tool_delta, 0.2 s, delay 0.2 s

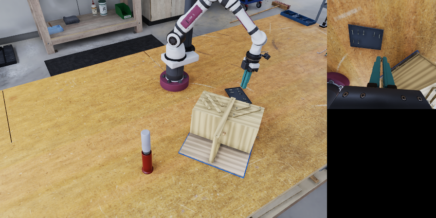R 406 747 1009, -8 99 -7, 26 -5 -96, 6. Camera 880, 1 67 74, 100 -1 0

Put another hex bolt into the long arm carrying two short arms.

R459548441511529511494
